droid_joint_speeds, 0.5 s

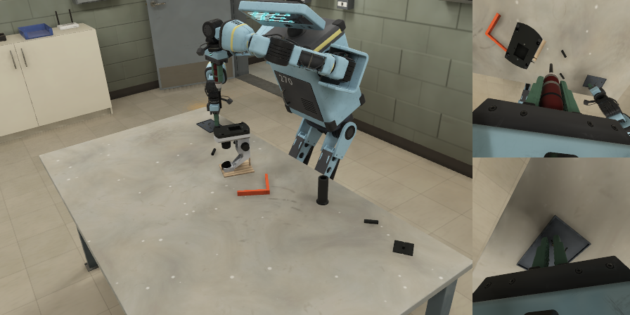R joints 75 81 -86 125 65 -67 -93, 323 -385 23, 0 0 -100, 62 78 0, 11. L joints 136 0 -87 70 -70 100 -108, 480 -56 396, 0 0 -100, 0 -100 0, 31. Torso joints 436. Base. Camera 1374 1518 983, -46 -75 -48, -83 55 -6

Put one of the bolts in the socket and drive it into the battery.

[-0.04, -0.03, -0.02, -0.05, -0.04, 0.06, 0.00, 0.90, 0.00, 0.00, 0.00, -0.01, 0.00, 0.00, 0.00, 0.81, 0.000, 0.000, 0.000, 0.000]
